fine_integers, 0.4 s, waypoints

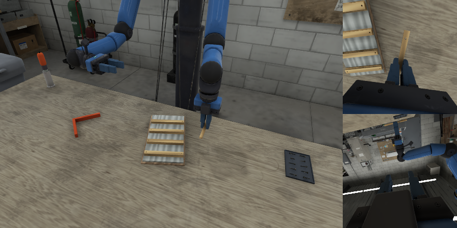R 568 -51 301, 0 100 0, -100 0 1, 42. L 559 338 129, 0 1 -100, -8 100 1, 10. Base. Camera 1240 504 665, -74 -34 -58, -42 91 1
56840,-5090,30140,-12118,12149,12147,4209,55921,33786,12899,1322,-31351,-169,1005,0,0,0

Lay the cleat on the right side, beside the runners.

56849,-5123,30121,-12117,12136,12145,4209,50953,25841,10692,-6061,-30806,-94,7,3,45,0
